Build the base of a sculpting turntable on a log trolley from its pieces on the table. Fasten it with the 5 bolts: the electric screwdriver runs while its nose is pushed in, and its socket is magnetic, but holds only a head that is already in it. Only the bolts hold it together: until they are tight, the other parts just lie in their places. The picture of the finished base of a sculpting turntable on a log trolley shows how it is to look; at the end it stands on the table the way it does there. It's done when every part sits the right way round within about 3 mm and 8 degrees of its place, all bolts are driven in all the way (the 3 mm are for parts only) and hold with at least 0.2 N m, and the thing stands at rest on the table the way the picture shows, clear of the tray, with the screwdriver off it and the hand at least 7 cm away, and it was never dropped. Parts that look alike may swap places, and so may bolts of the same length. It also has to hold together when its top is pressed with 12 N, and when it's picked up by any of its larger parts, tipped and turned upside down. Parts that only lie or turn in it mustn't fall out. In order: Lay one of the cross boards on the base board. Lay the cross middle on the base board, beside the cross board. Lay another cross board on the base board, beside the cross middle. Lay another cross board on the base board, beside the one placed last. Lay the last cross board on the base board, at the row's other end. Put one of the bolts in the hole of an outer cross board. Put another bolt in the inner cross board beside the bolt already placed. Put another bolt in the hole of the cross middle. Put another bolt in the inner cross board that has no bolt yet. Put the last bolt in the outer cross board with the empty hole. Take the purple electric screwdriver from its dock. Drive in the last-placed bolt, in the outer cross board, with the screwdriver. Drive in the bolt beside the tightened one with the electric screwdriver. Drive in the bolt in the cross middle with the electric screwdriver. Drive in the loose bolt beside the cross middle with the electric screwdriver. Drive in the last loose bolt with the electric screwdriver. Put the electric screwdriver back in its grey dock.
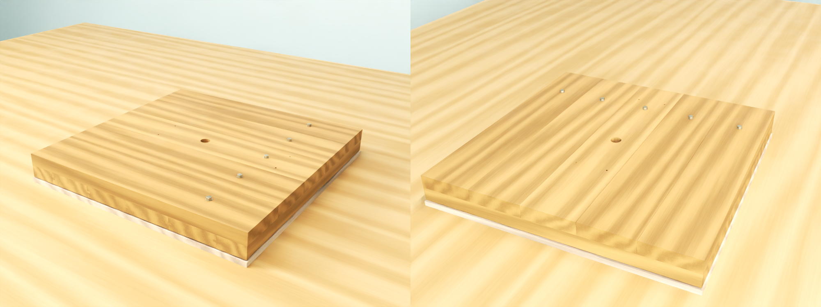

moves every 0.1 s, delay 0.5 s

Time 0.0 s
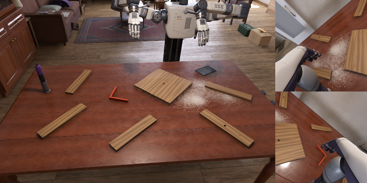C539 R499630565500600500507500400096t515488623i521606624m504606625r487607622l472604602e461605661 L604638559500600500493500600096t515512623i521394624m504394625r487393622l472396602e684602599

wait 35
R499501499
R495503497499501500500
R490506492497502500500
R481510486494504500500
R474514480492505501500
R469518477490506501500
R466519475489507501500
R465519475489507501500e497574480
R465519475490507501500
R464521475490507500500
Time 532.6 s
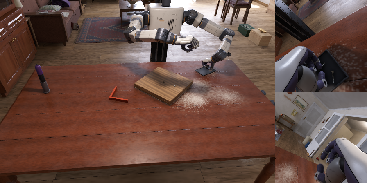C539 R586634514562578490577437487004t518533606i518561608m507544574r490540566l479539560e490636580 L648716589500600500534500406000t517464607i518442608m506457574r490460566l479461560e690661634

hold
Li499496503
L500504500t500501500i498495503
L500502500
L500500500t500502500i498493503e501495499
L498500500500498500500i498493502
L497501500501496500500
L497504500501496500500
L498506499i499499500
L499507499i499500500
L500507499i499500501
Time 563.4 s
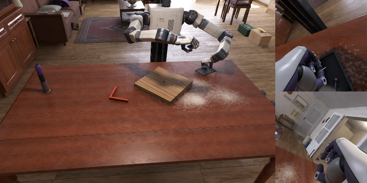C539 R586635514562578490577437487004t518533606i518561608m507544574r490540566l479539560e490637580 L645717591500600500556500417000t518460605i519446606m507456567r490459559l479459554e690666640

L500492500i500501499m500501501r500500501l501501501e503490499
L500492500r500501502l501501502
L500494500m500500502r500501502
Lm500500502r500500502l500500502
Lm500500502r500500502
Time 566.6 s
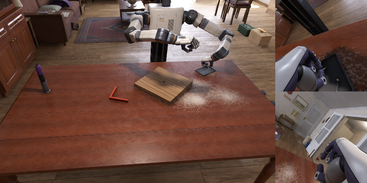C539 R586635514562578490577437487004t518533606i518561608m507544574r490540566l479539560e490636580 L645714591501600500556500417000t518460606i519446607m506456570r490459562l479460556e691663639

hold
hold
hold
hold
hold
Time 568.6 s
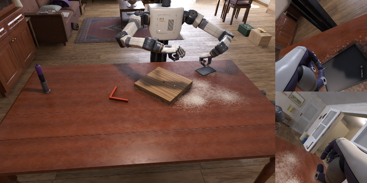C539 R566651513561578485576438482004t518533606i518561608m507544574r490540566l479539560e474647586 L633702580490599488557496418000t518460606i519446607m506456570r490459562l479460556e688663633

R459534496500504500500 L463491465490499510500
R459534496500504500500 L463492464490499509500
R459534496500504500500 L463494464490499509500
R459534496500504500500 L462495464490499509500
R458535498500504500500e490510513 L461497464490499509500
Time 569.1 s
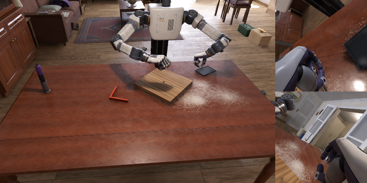C539 R545668512560578482574437476004t518533606i518561608m507544574r490540566l479539560e462657594 L614695563475593474559493419000t518460606i519446607m506456570r490459562l479460556e678666621

R458534499500504500500 L460497463490499510500i500502499
R459531500500504500500 L461498462489499510500
R467526500501503500500 L461498462489499509500
R477518500 L461499462490499509500
R488510499500501501500 L461501463490499509500
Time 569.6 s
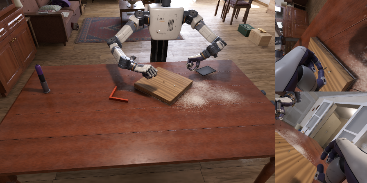C539 R525684510559578478572437471004t518533606i518561608m507544574r490540566l479539560e456664602 L595691544462583459561490422000t518460606i519446607m506456570r490459562l479460556e666669610

L462504464490499509500
R499501500 L463507465490499509500e465499487
L463510466490499509500
L468515469491499508500
L472518473492499507500
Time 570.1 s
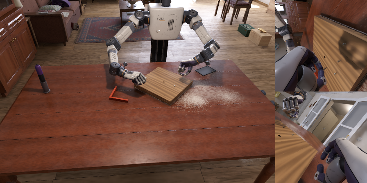C539 R509696510558578475571437467004t518533606i518561608m507544574r490540566l479539560e453668607 L577690527451570448564487424000t518460606i519446607m506456570r490459562l479460556e649670601

L482517481494499505500
L490513490
L497507496
hold
hold
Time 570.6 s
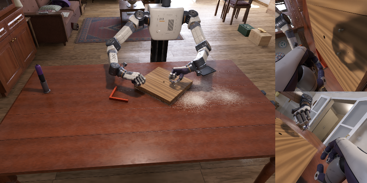C539 R508698510557578475571438467004t518533606i518561608m507544574r490540566l479539560e453669607 L556694509442551437567486427000t518460606i519446607m506456570r490459562l479460556e630669595

hold
hold
hold
hold
hold
hold
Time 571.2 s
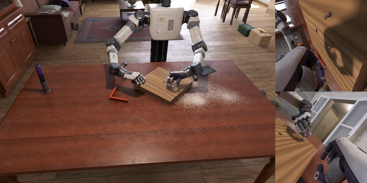C539 R508698510557578475571438467004t518533606i518561608m507544574r490540566l479539560e453669607 L552698505441547435568485428000t518460606i519446607m506456570r490459562l479460556e622668593

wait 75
L500503500
L501506500
L501509501
L501509501
L501508500
L500506499
L500504500
L499503500
L500502500
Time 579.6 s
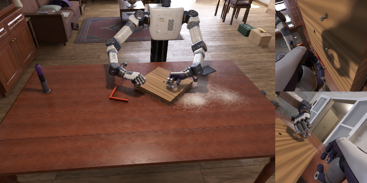C539 R508698510557578475571438467004t518533606i518561608m507544574r490540566l479539560e453669607 L553700505441547435568485428000t518460606i519446607m506456570r490459562l479460556e622669594

L501502500
L502501500
L502501500
hold
hold
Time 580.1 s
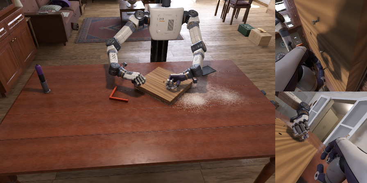C539 R508698510557578475571438467004t518533606i518561608m507544574r490540566l479539560e453669607 L553703505441547435568485428000t518460606i519446607m506456570r490459562l479460556e621670594

L499501499
hold
L499501500
L501500501
hold
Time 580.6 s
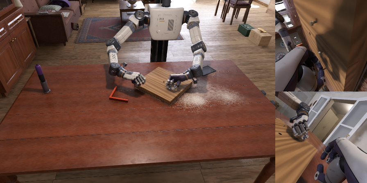C539 R508698510557578475571438467004t518533606i518561608m507544574r490540566l479539560e453669607 L553703505441547435568485428000t518460606i519446607m506456570r490459562l479460556e621670594

L501501500
hold
L499500501
hold
L500501502
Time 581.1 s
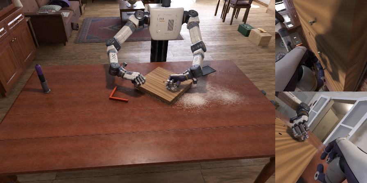C539 R508698510557578475571438467004t518533606i518561608m507544574r490540566l479539560e453669607 L553704505441547435568485428000t518460606i519446607m506456570r490459562l479460556e621670594

Lt500499500
hold
hold
hold
L499500500
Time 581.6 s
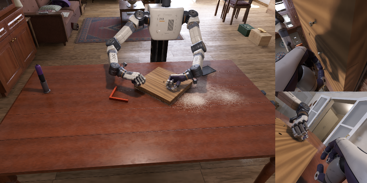C539 R508698510557578475571438467004t518533606i518561608m507544574r490540566l479539560e453669607 L553704506441547435568485428000t518460606i519446607m506456570r490459562l479460556e621670594

Li500501500
hold
L500500500
hold
hold
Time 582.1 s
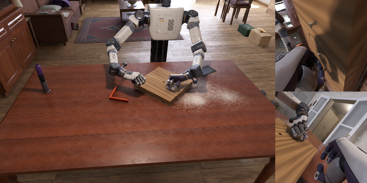C539 R508698510557578475571438467004t518533606i518561608m507544574r490540566l479539560e453669607 L553704506441547435568485428000t518460606i519447607m506456570r490459562l479460556e622670594

hold
hold
hold
hold
hold
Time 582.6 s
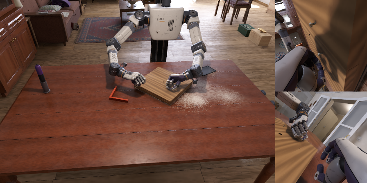C539 R508698510557578475571438467004t518533606i518561608m507544574r490540566l479539560e453669607 L553704506441547435568485428000t518460606i519446608m506456570r490459562l479460556e622670594

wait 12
L501500500
L502500500
L503500500
L503500500
hold
L502501500
L501502500
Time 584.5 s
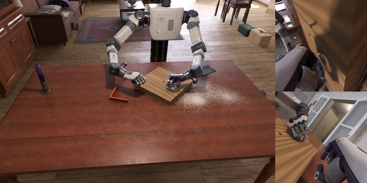C539 R508698510557578475571438467004t518533606i518561608m507544574r490540566l479539560e453669607 L553704506441547435568485428000t518460606i519446608m506456570r490459562l479460556e622670594

L501502500
Lt500499500i500501500
Lt500502500i500498500
Lt500505500i499496500
Lt500507500i499494500m500500501r500500501l500500501
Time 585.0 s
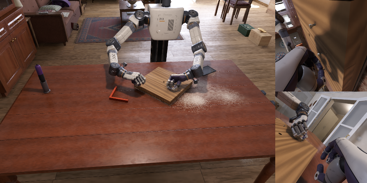C539 R508698510557578475571438467004t518533606i518561608m507544574r490540566l479539560e453669607 L554704506441547435568485428000t518460606i519446608m506456570r490459562l479460556e622671595

Li499495500m500500502r500500502l500500502
Lm500500502l500501502
Lm500500502r500500502l500501502
Lm500500502
Lr500501501l500500501
